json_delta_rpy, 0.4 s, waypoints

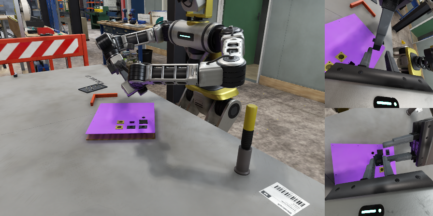R 409 23 174, -26 56 -78, 37 81 46, 22. L 404 68 168, -36 -78 -51, -89 12 45, 37. Base. Camera 836 921 485, -50 -77 -39, -84 55 0

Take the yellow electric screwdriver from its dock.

{"right": {"position": {"x": 21.8, "y": 33.5, "z": -50.0}, "rotation": {"roll": -20.2, "pitch": -14.9, "yaw": -7.1}, "grip": 0.12}, "left": {"position": {"x": -9.2, "y": 77.6, "z": 20.0}, "rotation": {"roll": 14.4, "pitch": 4.9, "yaw": 8.9}, "grip": 0.49}, "base": {"forward": -0.1, "left": 0.0, "turn_left": 0.0}}
